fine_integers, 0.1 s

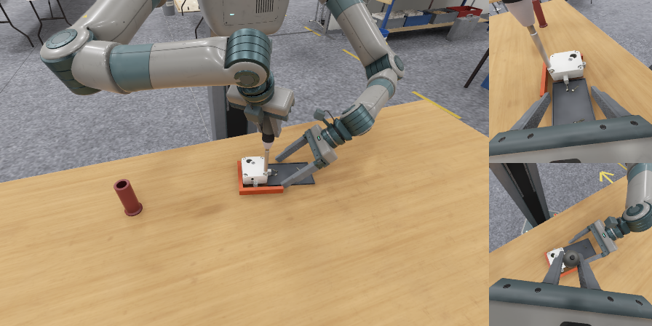R 514 -83 208, -36 36 -86, 71 71 0, 32. L 495 -16 20, -18 -69 -70, -97 25 0, 103. Base. Camera 994 -312 589, -69 23 -69, 32 95 0
51368,-8301,20794,-10037,-24347,-2785,3230,49476,-1586,2015,14911,-19303,6323,10328,0,0,0

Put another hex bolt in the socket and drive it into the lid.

52070,-8943,22799,-10038,-24341,-2790,2252,49566,-1549,1985,14854,-19224,6389,11069,-5,-43,-7
